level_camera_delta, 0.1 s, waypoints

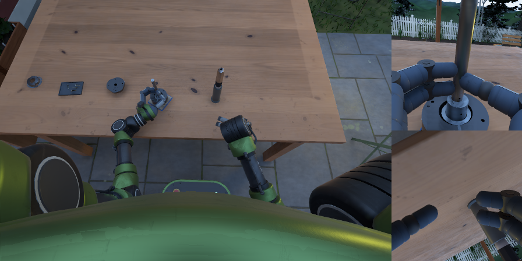R 141 753 321, -21 82 54, -91 -36 19, 40, tips 0 -29 129, 12 28 130, -12 28 131. L -181 732 486, 29 -10 95, 96 -1 -30, 2, tips 0 11 129, 12 -8 130, -12 -8 131. Base. Camera 825, 0 93 36, 100 0 0

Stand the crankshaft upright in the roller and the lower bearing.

R501500500500500500499t500500500i500499500m500499500 L501500500499500500498t500487491i500510494m500510494 B500501500
